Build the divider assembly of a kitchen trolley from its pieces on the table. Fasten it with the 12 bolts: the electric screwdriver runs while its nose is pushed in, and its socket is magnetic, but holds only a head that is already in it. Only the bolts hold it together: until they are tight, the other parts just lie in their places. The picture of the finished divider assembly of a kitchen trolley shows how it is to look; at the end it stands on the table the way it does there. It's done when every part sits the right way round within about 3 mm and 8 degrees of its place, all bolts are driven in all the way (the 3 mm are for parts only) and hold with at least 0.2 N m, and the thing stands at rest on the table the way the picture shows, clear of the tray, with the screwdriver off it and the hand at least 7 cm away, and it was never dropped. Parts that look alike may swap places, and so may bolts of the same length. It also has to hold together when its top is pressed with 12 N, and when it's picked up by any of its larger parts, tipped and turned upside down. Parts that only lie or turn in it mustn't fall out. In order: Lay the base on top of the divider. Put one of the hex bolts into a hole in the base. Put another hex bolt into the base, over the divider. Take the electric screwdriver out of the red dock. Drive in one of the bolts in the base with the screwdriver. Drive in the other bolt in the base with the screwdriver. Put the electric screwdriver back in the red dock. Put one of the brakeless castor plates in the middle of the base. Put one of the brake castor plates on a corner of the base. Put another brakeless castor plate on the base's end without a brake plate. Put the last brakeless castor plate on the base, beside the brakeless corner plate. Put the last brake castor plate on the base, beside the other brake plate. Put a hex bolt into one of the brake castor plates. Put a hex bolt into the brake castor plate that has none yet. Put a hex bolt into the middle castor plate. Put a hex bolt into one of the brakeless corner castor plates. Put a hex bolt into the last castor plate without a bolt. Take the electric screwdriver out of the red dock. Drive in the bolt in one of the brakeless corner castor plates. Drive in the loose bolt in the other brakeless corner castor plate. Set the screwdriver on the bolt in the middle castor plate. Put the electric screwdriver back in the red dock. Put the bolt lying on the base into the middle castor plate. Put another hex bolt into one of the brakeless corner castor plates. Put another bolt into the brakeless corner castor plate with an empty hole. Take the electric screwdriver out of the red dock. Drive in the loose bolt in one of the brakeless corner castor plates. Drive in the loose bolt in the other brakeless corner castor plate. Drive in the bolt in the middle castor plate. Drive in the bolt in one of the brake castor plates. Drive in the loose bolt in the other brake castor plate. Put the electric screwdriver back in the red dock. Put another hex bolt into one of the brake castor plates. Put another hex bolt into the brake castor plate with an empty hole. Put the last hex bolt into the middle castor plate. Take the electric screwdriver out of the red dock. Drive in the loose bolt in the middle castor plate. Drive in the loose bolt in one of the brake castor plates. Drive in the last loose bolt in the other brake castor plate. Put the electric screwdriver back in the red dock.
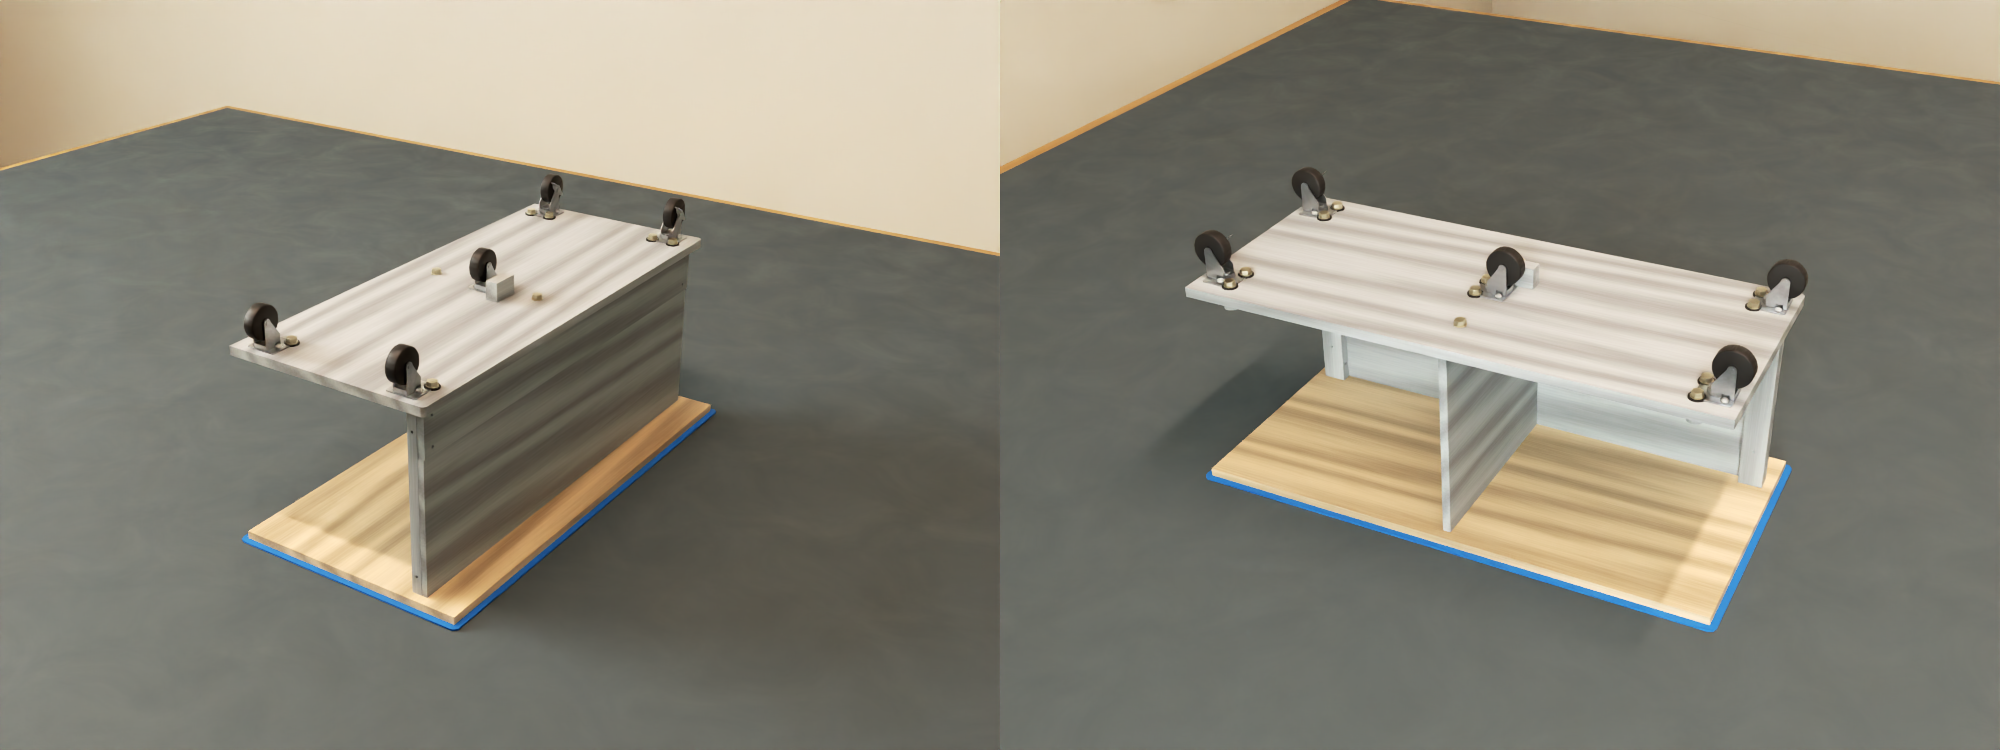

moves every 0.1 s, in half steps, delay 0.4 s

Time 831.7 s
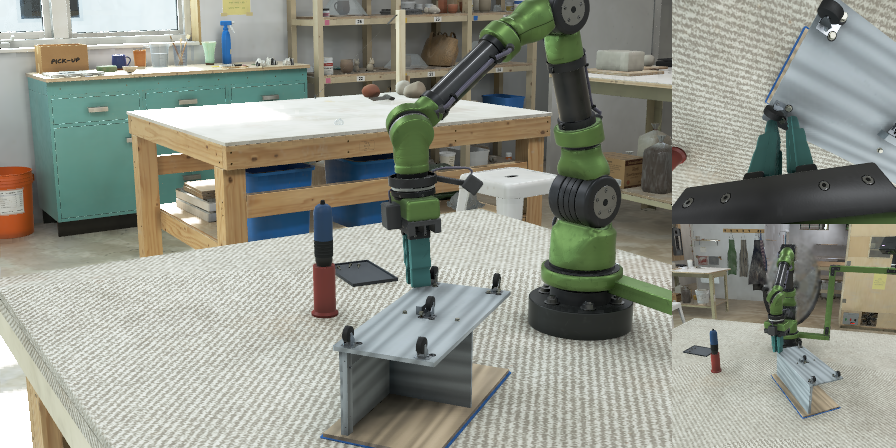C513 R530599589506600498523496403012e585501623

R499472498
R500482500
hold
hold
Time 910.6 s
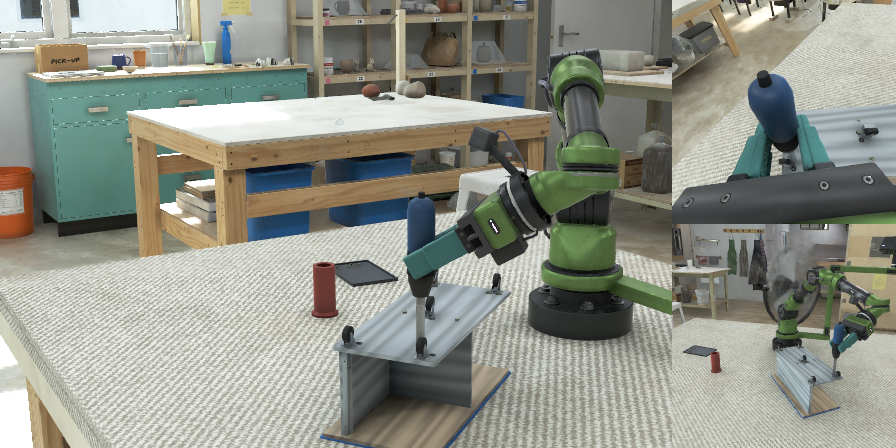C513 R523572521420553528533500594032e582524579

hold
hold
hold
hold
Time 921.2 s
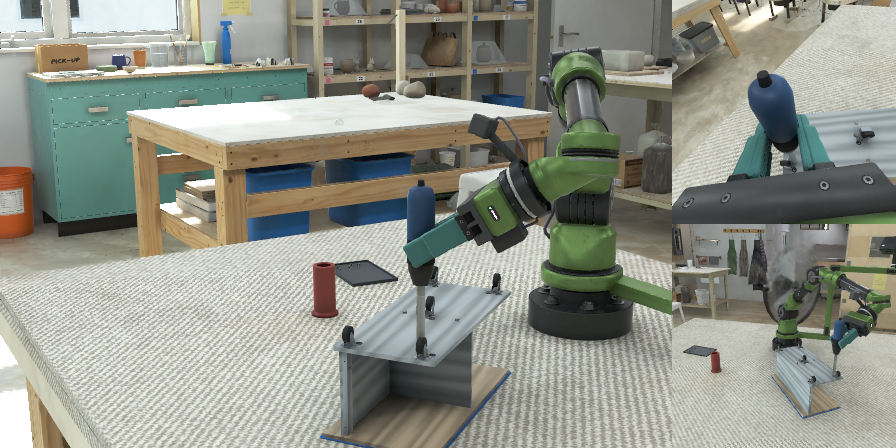C513 R523568521420553528533500594032e583523580

R459448544493488500500
R437472547e480476550
R426500528502504499500
R428522507505512501500
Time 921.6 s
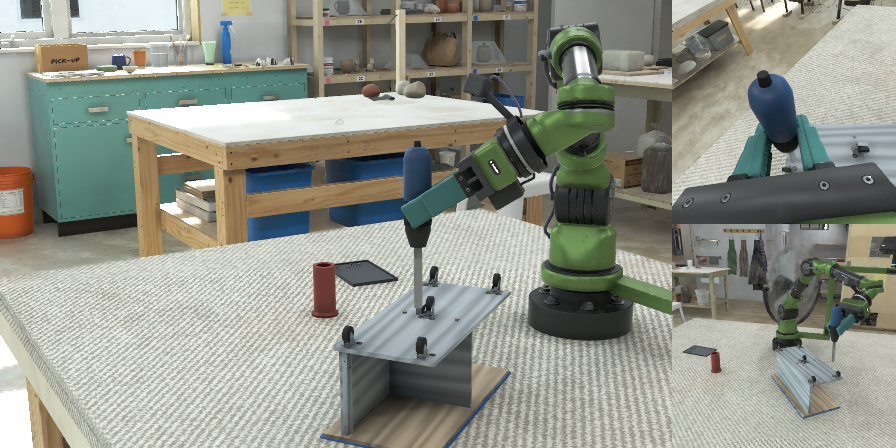C513 R522556524418555517523505597032e584516588

R448540498508514502500
R470546496508514502500
R485540497508512502500
R493532500505508501500
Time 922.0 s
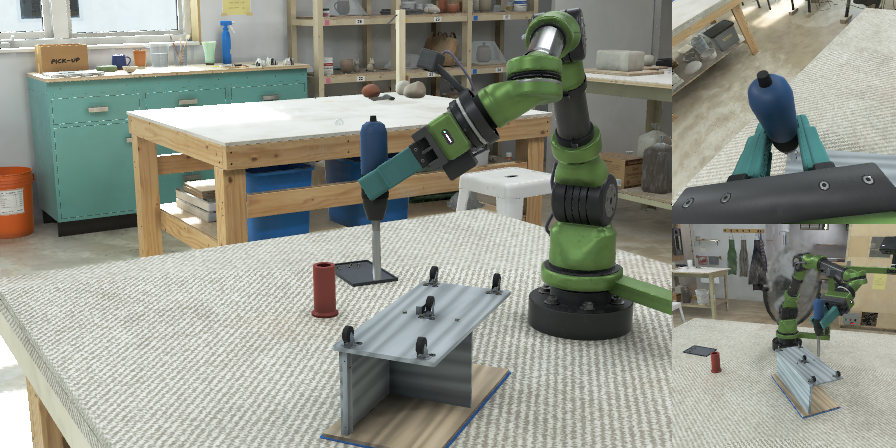C513 R508553532418556515522506597032e580511598

R499526498
R500522500
R503522501
R503520501
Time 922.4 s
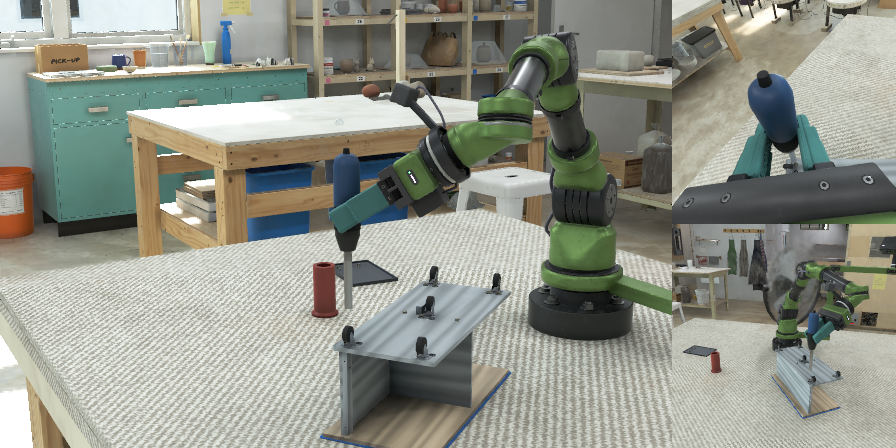C513 R502562532420553527532500595032e575518589

R503514501
R500510500
R500508500
R500506500
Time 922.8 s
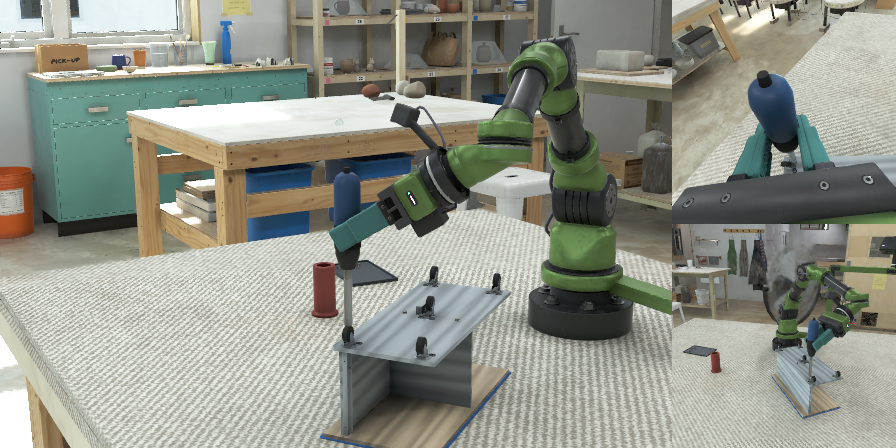C513 R502567532420553527533500595032e574520587

hold
R500500500
R499500503
R498500504
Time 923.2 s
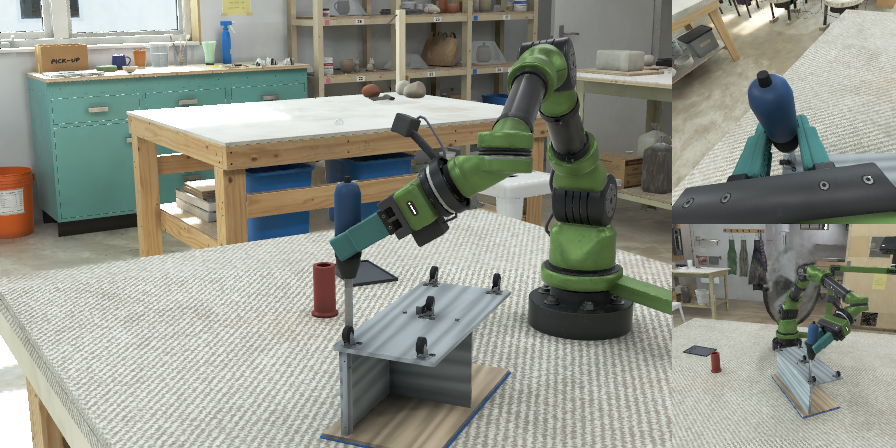C513 R502570532420553527532500595032e574520587

R494500501
R494500497
R497502495
R501502495
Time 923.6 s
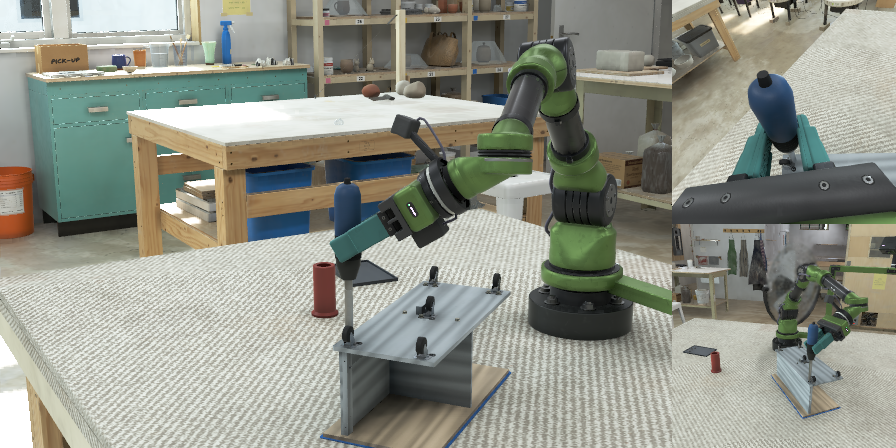C513 R502570532420553527532501595032e574520587

R505502497500500500500
R507502500
R505504504
R500504504
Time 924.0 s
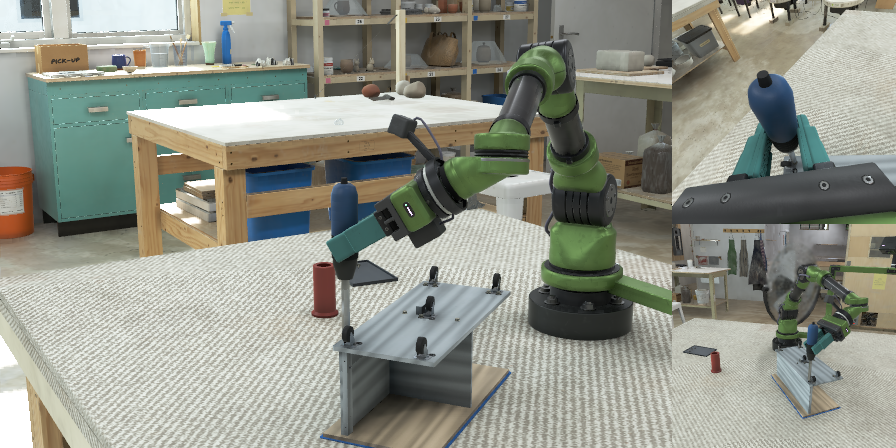C513 R501570531420553528533500595032e574521586

R496502505
R492502502
R493502500
R494504497
